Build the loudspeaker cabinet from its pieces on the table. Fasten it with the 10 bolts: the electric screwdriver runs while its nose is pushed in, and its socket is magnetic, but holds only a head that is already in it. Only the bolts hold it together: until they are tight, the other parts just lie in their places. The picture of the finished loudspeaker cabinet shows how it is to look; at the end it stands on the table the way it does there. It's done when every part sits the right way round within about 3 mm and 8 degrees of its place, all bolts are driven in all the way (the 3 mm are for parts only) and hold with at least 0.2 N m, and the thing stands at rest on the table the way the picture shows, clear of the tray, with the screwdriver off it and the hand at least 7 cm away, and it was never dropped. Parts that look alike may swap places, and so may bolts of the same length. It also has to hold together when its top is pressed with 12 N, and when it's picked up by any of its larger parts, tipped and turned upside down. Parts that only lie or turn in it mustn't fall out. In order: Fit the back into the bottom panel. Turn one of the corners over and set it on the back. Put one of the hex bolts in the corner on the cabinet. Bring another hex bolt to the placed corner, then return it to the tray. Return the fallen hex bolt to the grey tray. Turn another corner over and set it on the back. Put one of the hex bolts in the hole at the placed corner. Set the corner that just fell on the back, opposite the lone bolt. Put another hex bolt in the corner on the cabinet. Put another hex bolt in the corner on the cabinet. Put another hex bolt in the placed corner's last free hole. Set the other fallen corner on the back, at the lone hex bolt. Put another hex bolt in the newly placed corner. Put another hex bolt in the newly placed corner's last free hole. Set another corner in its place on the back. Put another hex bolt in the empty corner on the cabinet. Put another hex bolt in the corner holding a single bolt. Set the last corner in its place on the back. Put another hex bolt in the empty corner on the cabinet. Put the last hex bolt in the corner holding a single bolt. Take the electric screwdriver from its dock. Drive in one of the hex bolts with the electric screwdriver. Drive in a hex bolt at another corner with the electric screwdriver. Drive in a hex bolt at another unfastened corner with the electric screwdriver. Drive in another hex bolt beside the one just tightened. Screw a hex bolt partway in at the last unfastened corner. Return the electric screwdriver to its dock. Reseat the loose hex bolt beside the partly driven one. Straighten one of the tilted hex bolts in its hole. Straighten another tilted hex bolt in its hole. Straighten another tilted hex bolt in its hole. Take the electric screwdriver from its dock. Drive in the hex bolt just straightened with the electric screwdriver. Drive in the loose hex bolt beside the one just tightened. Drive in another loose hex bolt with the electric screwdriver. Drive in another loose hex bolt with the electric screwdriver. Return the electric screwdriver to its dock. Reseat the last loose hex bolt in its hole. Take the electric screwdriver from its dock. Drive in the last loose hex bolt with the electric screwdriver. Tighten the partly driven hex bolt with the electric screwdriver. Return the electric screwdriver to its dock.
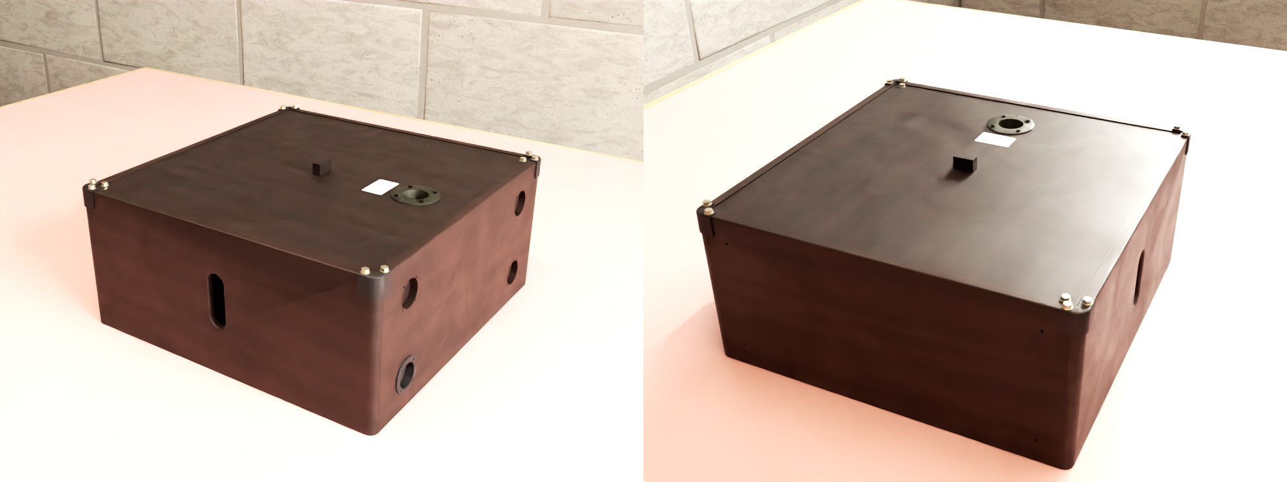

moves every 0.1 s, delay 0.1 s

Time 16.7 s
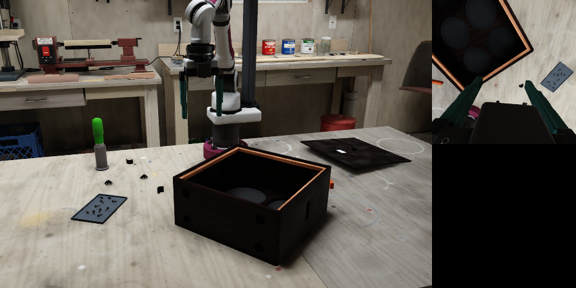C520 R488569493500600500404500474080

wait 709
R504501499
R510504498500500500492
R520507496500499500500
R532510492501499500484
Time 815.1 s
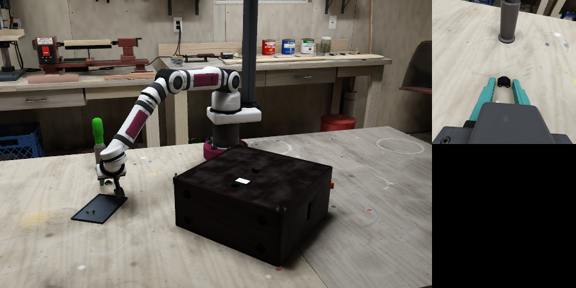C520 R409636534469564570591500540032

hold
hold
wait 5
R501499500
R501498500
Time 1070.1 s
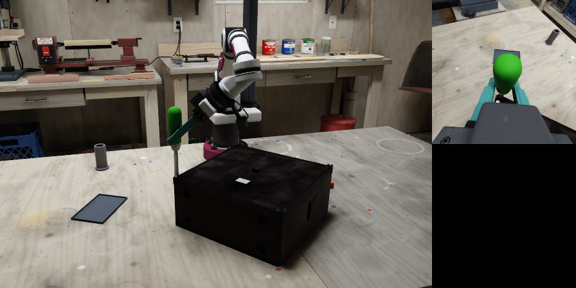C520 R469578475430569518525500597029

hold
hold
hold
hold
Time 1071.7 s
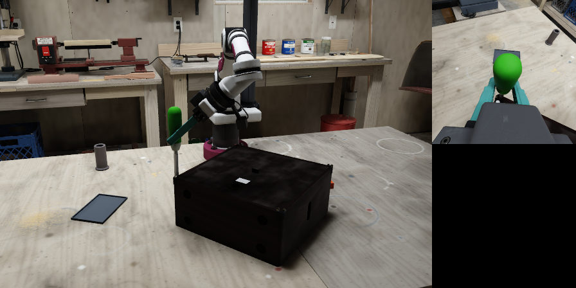C520 R469578475430569518525500597029

hold
hold
hold
hold
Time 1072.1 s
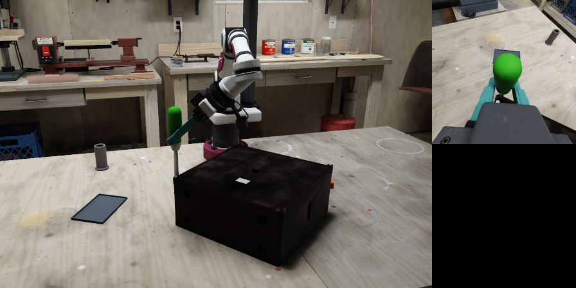C520 R469578475430569518525500597029

hold
hold
hold
hold
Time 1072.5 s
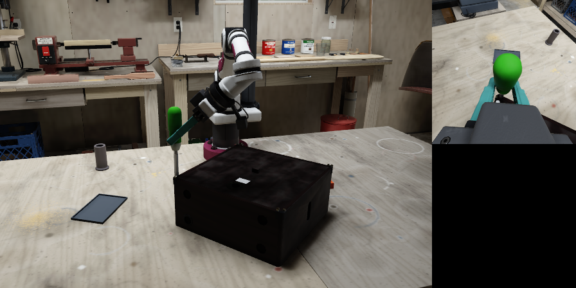C520 R469578475430569518525500597029

hold
hold
hold
hold
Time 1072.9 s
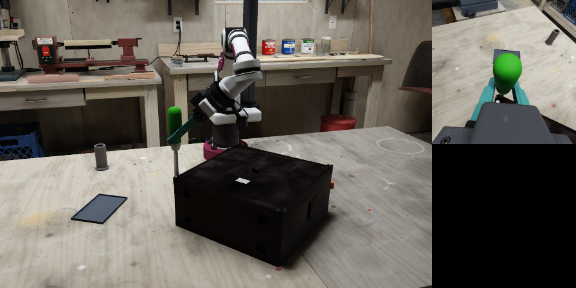C520 R469578475430569518525500597029

hold
hold
hold
hold
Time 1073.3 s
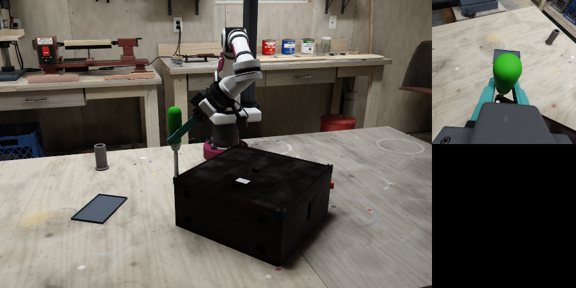C520 R469578475430569518525500597029

hold
hold
hold
hold
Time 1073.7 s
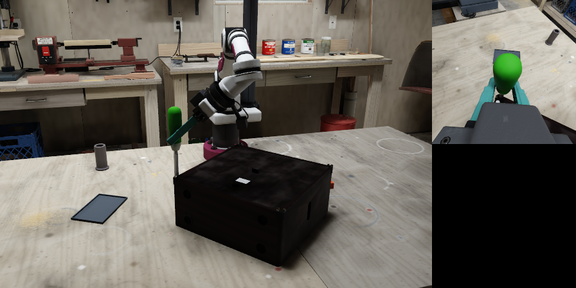C520 R469578475430569518525500597029

hold
hold
hold
hold
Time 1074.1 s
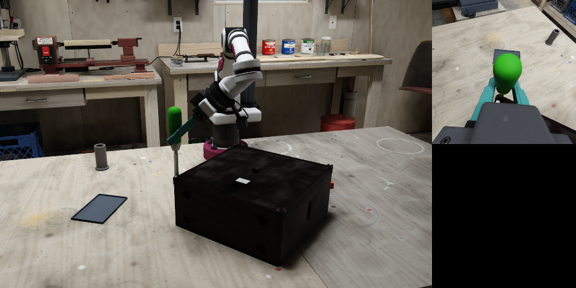C520 R469578475430569518525500597029

hold
hold
hold
hold
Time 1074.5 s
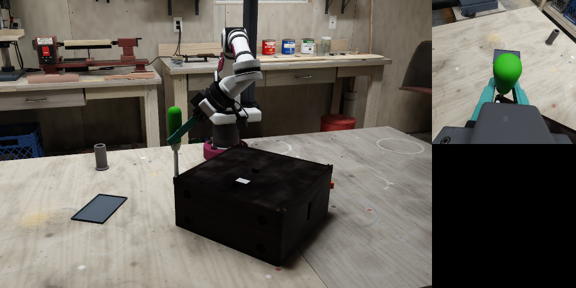C520 R469578475430569518525500597029

hold
hold
hold
hold
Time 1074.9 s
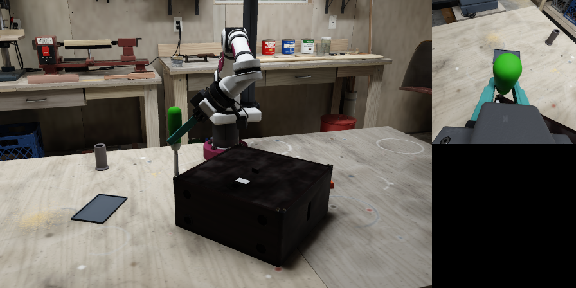C520 R469578475430569518525500597029

hold
hold
hold
hold
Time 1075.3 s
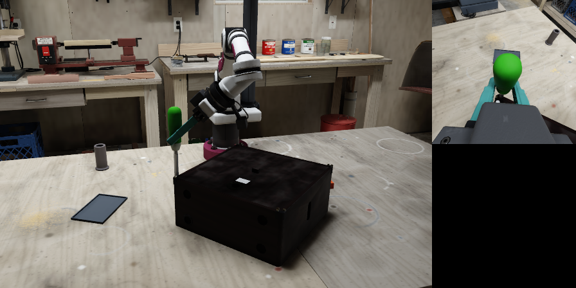C520 R469578475430569518525500597029

hold
hold
hold
hold
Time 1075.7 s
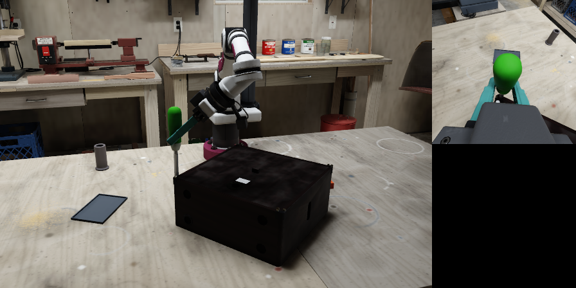C520 R469578475430569518525500597029

hold
hold
R499501500
R499498500
